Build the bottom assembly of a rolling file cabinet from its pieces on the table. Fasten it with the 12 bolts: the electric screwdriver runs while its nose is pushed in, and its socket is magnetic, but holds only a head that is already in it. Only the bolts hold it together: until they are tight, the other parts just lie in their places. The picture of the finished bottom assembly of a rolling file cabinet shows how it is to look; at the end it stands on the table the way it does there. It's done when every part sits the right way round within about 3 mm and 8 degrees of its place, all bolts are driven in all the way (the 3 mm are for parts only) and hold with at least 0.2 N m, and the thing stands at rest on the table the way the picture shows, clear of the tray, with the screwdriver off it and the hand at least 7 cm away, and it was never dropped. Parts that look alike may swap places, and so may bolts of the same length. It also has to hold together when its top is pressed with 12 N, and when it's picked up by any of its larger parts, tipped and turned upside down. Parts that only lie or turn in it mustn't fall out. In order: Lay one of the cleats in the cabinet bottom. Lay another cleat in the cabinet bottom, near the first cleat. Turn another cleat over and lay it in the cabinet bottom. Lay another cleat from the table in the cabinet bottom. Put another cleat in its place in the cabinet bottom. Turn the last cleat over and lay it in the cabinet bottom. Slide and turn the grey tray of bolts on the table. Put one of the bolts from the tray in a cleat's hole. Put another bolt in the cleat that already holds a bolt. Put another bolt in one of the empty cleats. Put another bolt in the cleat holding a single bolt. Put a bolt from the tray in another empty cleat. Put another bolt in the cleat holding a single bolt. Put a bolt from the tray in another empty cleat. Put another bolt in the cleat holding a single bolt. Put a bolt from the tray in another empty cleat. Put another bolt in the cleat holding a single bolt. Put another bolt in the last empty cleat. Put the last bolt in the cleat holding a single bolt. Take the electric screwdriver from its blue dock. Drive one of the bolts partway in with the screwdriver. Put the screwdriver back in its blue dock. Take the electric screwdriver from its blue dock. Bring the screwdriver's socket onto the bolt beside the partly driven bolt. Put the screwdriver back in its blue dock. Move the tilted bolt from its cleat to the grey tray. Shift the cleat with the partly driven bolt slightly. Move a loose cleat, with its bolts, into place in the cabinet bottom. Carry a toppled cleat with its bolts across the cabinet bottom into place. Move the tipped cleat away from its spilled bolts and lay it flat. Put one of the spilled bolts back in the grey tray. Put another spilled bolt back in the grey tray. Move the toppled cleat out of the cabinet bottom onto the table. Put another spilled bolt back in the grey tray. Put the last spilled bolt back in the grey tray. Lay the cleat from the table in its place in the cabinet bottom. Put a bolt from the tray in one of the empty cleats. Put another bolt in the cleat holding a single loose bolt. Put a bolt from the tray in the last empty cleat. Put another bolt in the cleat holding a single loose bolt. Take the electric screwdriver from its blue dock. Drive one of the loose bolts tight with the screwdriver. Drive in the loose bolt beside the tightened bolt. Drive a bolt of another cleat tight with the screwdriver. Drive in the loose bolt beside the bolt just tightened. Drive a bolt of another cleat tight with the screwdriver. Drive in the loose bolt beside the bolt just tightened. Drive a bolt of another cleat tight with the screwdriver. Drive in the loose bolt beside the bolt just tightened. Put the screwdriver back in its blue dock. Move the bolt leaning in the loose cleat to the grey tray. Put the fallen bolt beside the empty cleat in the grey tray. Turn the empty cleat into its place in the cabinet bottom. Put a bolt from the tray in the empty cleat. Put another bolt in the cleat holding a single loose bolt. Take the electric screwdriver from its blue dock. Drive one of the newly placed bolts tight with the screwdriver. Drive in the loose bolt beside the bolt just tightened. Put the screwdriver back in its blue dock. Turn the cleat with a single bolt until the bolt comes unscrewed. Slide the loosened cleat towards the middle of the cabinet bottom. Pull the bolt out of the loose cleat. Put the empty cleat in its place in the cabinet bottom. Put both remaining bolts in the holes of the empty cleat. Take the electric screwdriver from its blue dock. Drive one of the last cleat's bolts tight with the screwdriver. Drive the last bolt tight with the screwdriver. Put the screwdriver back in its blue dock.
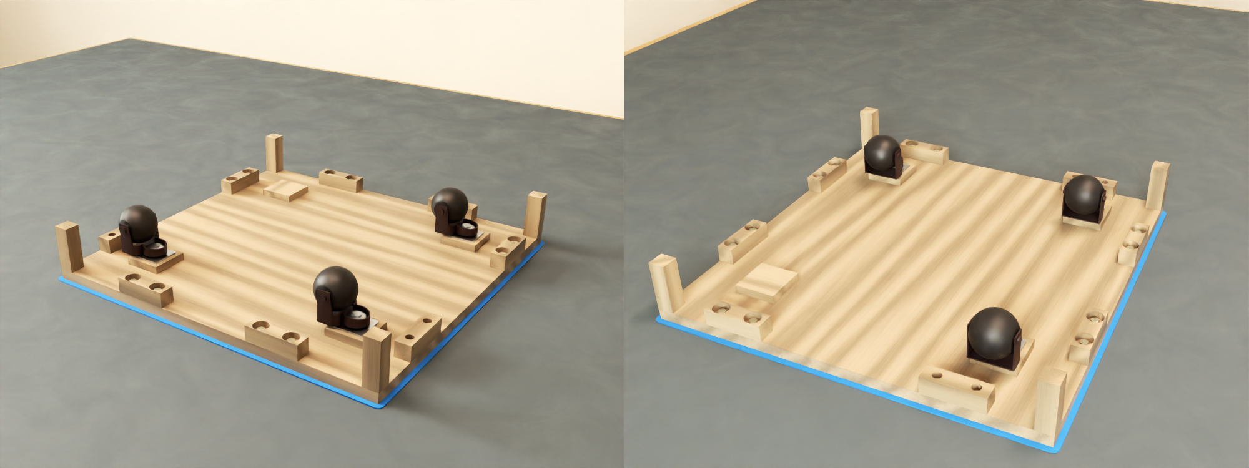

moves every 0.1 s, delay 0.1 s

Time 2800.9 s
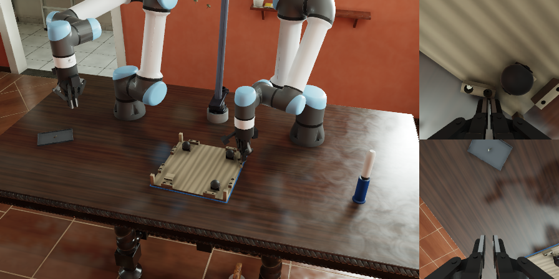C534 R373701607500600500570500571011 L536761602502600501464500593003

hold
hold
L496499498
hold
hold
